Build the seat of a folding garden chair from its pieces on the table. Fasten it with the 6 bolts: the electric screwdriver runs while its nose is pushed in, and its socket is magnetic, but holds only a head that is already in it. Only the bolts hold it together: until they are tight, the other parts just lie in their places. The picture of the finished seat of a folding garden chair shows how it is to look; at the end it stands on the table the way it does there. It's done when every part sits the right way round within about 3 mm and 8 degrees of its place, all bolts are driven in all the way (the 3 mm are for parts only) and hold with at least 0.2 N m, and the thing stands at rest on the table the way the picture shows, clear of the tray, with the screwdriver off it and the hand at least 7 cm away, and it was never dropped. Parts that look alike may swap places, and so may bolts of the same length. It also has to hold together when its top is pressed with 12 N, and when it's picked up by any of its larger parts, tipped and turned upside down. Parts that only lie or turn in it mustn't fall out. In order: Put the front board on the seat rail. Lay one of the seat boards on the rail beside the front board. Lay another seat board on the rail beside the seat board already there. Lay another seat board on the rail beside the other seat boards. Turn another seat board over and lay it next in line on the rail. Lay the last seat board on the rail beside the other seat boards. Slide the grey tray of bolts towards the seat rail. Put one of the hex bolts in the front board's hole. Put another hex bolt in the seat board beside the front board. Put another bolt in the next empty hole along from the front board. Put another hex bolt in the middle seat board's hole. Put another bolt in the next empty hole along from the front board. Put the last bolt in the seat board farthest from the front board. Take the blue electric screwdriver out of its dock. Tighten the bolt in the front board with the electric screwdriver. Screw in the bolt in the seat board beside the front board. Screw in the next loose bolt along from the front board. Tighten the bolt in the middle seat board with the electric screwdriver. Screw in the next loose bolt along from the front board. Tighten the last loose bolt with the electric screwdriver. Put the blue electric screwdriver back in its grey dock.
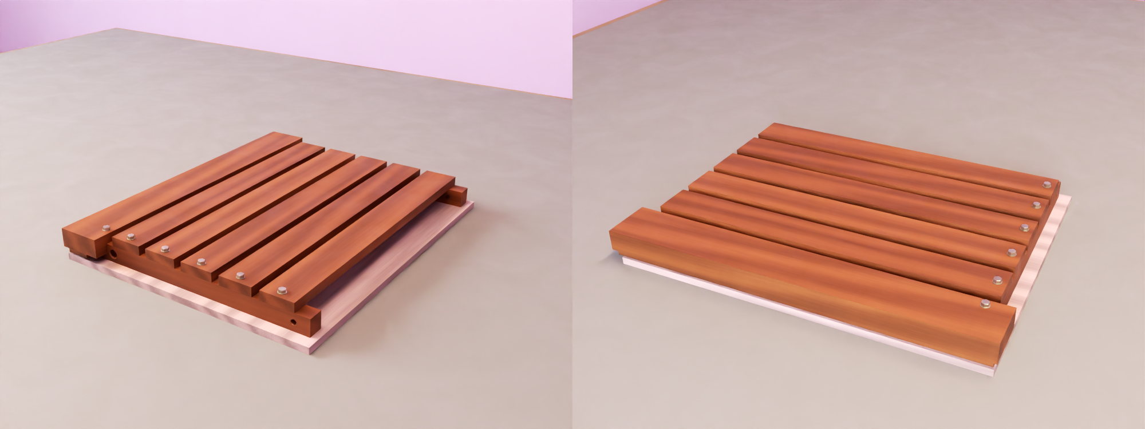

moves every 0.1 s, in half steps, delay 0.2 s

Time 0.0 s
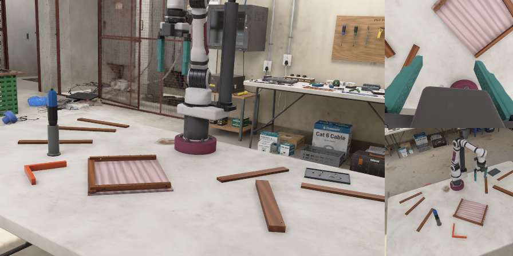C514 R489532554500600499416500555080

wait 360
R500498500
R500492500
R500486498500500500475
R511486491500498500500
R524490483500494500500
R542508471500490500500
R559528461500486500500
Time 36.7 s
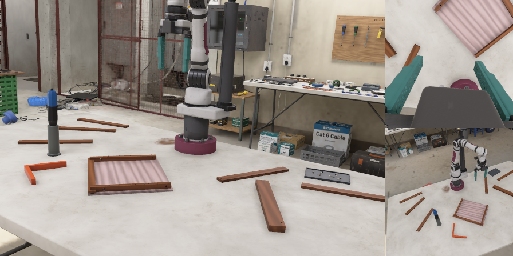C514 R490529553500600499416500555080

R568546458500486500500
R572556457498486498500
R574560457498484498500
R572560457498484498500
R570566456498486498500
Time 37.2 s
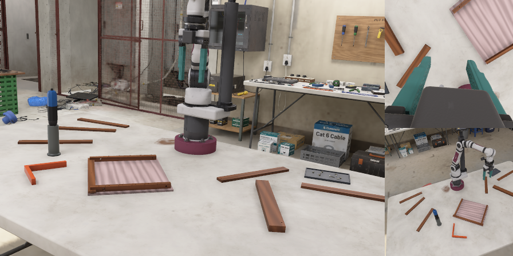C514 R506538544499600500410499544055

R566570456498486498500
R566570458498486498500
R566570458498486498500
R564572460498486498500
R564576460496486498500
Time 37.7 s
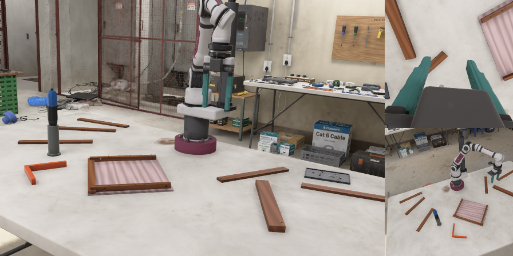C514 R525556533499600500405499531055

R566576460496486498500
R566574460498486498500
R564572460498488498500
R561572461498488498500
R557572461496488500500
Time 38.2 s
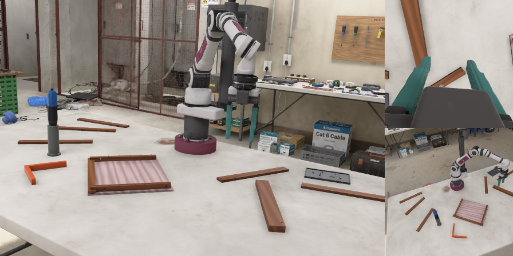C514 R542575523500600500402500519055

R555574461496488500500
R551578462498488498500
R542578467498490498500
R531570478496494498500
R520558484496496498500
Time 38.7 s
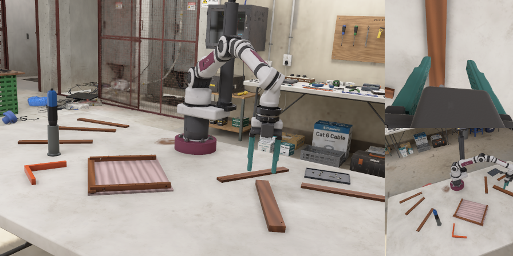C514 R557595513499600501400499508055

R511540491
R504524499
hold
R500502498
hold
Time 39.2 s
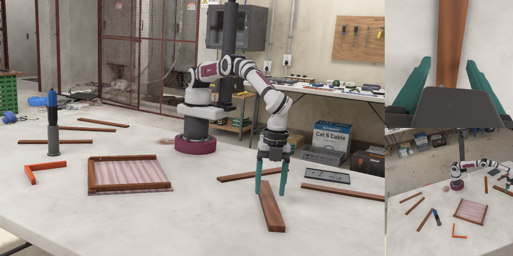C514 R562608510500600500400500505055

hold
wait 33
R500502500
R500506500
R500510498
R500516496
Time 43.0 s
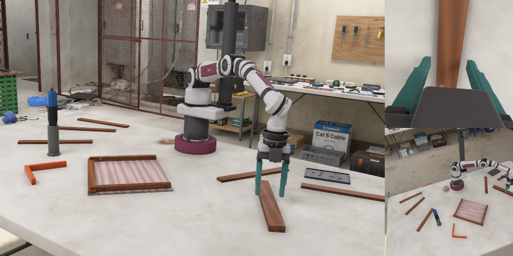C514 R563609510500600499400500505055

R500518496
R500520500
R500516500
R500510500
R500506500
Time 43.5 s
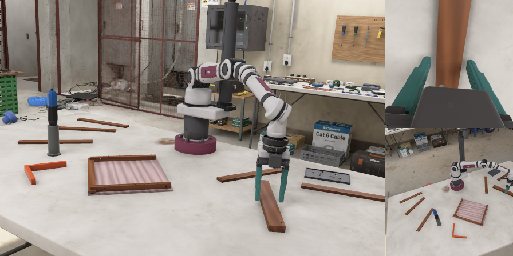C514 R563613510500600499400500505055

hold
hold
R500500500500500500460
R500500500500500500460
R500500500500500500460
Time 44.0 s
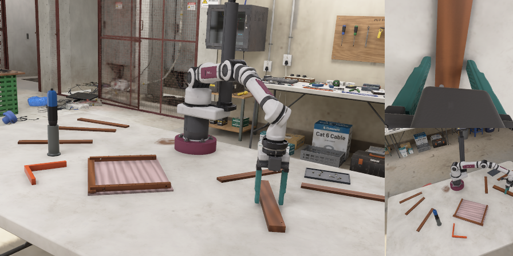C514 R563615510500600499400500505055

R500500500500500500460
R500500500500500500490
R500500500500500500490
R500500500500500500490
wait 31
R500498500
R500492500
R496480501
R490468503
R473460509500498500500
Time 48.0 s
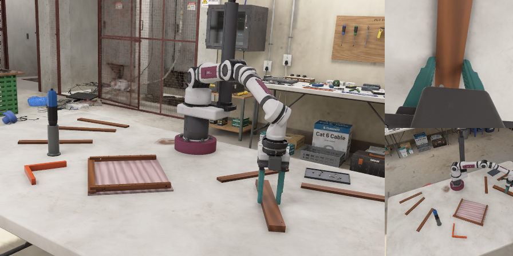C514 R563614510500600499400500505039

R450460516502496500500
R431464522502496500500
R418470528502494502500
R411476533502494502500
R407478537502494502500
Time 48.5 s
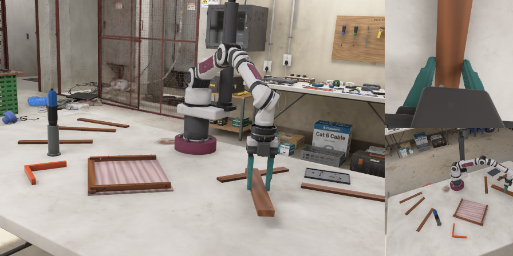C514 R553605512501600499400501502039

R407482535502494502500
R405484532502494502500
R405486532502494502500
R403488534502494502500
R403490534502494502500
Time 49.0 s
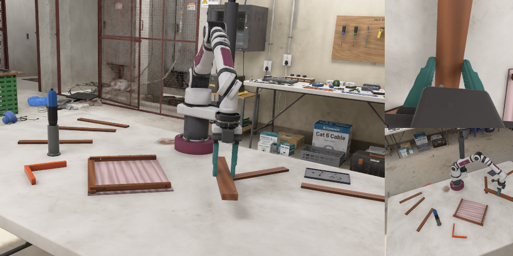C514 R528599521501600499400501496039

R403488532502494500500
R402490528502494500500
R404494528502494502500
R403496530500494502500
R404496528500494502500
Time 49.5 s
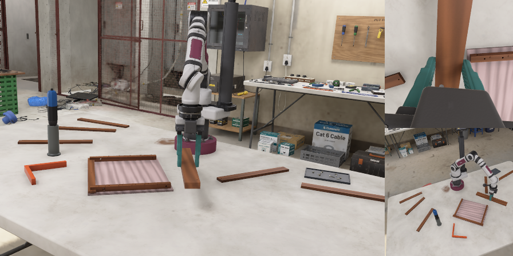C514 R502597529502600499400501490039

R401498530502494502500
R401500532502494502500
R399502534500494502500
R399504534500494502500
R399508532502494502500
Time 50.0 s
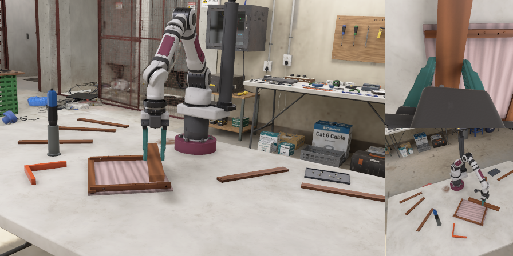C514 R476596537501600499401501485039

R400510530502494502500
R400512530500494502500
R401514530500494504500
R408518527
R419524520502496502500
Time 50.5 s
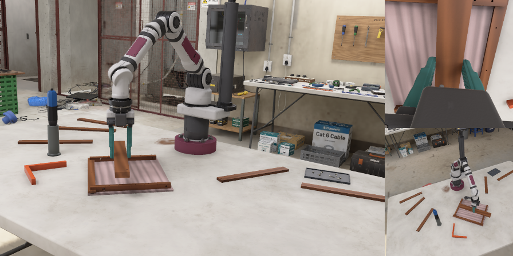C514 R450598546502600499402501479039

R436530514500496502500
R459534509500496502500
R477530505
R490520501
R496512500
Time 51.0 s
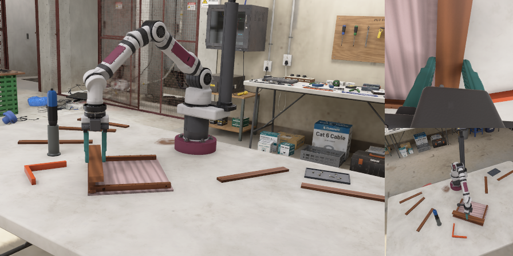C514 R431605551501600500403501475039

hold
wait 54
R500500498
R500502496498502500500
R501504494
R501504494
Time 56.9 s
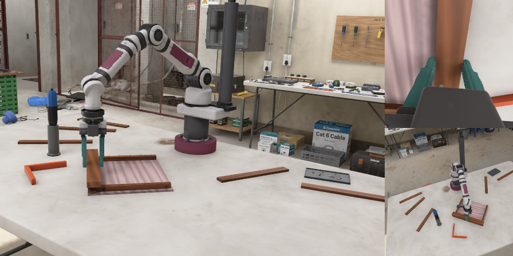C514 R430608551500600500403500475039

R500504496
R500504500
hold
R500504502
R501504504
hold
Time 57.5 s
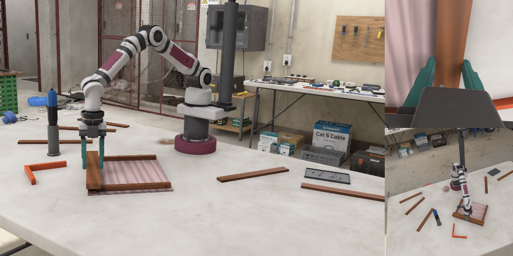C514 R430609550501600499403500476039

R502506502
R502504500
R504502500
R506500499
R506502499
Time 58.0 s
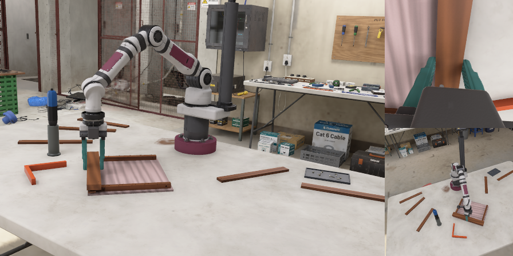C514 R430610550500600499403500475039

R504504499
R502506500
R500506500
R500504500
R500504500
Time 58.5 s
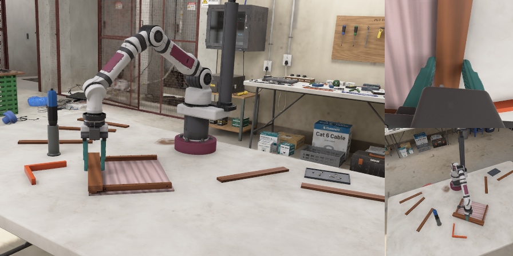C514 R431611550500600499403500475039

R500504500
hold
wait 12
R500504500500500500514
R500504500500500500513
hold
